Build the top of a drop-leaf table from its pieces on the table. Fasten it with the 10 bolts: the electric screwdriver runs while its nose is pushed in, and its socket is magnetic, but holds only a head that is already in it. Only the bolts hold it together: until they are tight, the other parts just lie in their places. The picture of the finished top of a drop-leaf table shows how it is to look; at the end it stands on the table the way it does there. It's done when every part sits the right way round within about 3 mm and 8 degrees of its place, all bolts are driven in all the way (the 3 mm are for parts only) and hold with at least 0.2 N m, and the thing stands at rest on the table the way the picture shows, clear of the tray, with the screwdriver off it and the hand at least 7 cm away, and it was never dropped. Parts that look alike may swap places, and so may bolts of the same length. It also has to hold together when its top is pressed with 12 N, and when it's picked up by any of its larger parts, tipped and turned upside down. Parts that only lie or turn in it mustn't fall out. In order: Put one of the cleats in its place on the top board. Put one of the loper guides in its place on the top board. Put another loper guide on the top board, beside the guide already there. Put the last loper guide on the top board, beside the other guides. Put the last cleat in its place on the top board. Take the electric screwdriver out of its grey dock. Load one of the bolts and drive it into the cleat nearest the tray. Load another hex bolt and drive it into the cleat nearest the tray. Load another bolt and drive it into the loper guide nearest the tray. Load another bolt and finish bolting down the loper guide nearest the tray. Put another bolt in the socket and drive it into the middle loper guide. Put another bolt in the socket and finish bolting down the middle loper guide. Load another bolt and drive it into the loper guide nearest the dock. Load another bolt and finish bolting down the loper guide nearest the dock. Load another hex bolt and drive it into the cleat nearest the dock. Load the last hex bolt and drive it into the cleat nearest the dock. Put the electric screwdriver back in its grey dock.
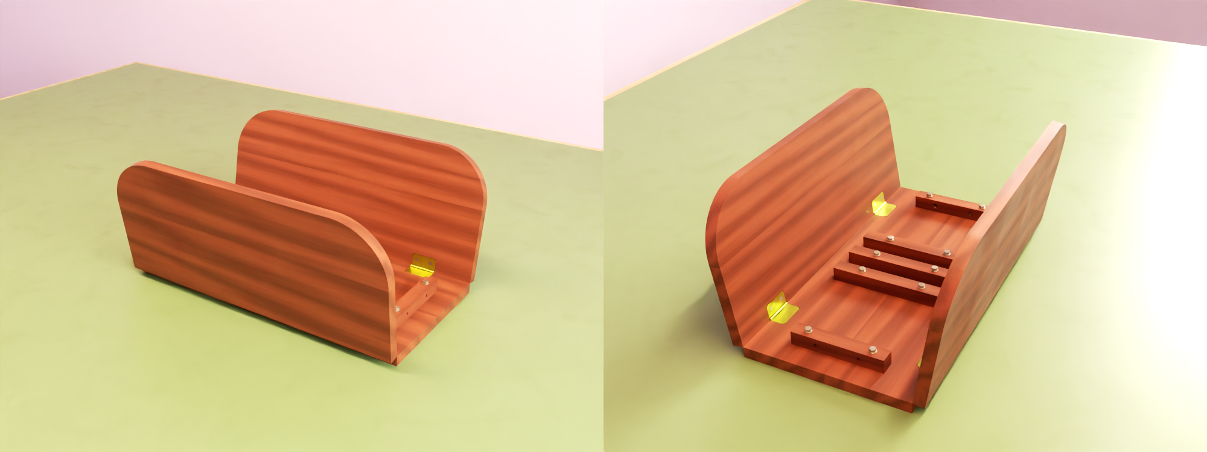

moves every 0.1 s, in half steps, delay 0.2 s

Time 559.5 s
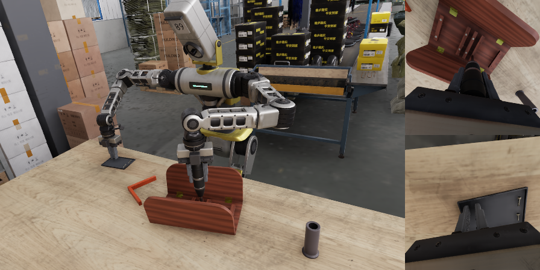C526 R365673564500600500592500461014e385583624 L483632439500600500600500498038e553585454

R503496501
R498492501
R488494503
R483500505
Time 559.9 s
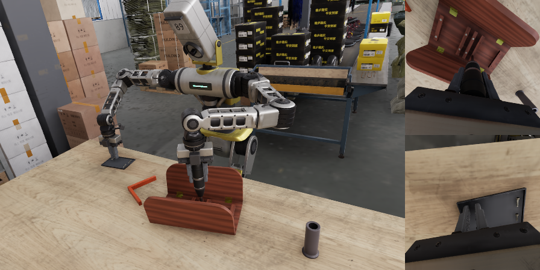C526 R366673565500600500592500461013e385582624 L483632439500600500600500498038e553585454

R488510503
R496516502
R500512500
R500504500
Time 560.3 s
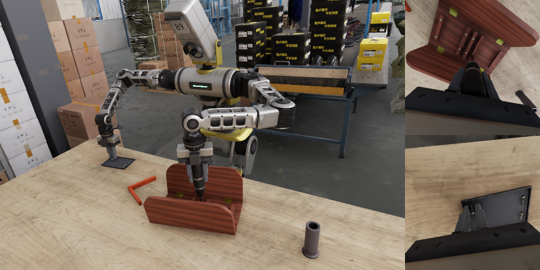C526 R363674566500600500592500461013e385583624 L483632439500600500600500498038e553585454

hold
R500502500500500500487
hold
R501502497
hold
